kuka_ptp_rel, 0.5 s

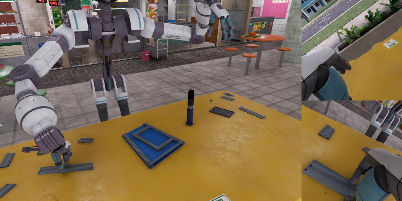R joints 75 43 -72 59 92 -104 -146, 667 -423 788, 2 0 -100, -94 34 -2, 19, tips 21 30 153, 23 85 155, 8 54 93. L joints 65 71 -13 113 72 -96 26, 611 476 1299, 0 0 -100, -100 0 0, 119, tips 21 14 152, 30 -130 154, 6 -130 154. Torso joints 521. Base. Camera 1529 -368 1458, -83 38 -42, 43 90 -3

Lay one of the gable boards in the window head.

R: PTP_REL {A1 -0.25, A2 -0.08, A3 0.00, A4 -0.18, A5 -0.12, A6 0.24, A7 -0.18}
L: PTP_REL {A1 0.10, A2 -0.08, A3 -0.07, A4 -0.04, A5 -0.06, A6 -0.05, A7 -0.01}
